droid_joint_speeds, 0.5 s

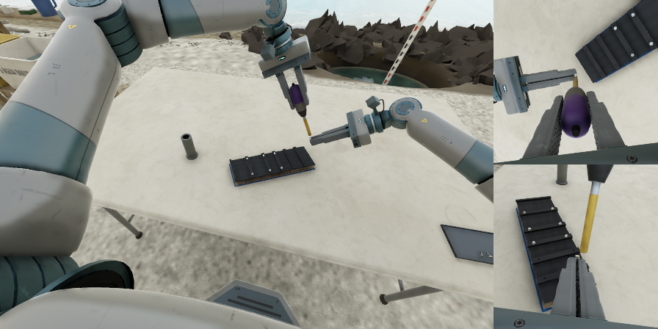R joints 68 40 -70 83 -60 61 -64, 678 -95 863, -2 82 -57, 100 2 0, 2. L joints 104 23 -97 81 117 -66 56, 685 -13 1001, 3 -46 -89, -1 89 -46, 33. Torso joints 613. Base. Head 14 50. Camera 132 18 1334, 62 16 -77, 24 -97 0

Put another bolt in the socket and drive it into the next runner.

[0.03, -0.02, 0.01, -0.04, 0.01, 0.03, 0.00, 0.97, 0.00, 0.00, 0.00, 0.00, 0.00, 0.00, 0.00, 1.00, 0.000, 0.000, 0.000, 0.000, 0.00, 0.00]
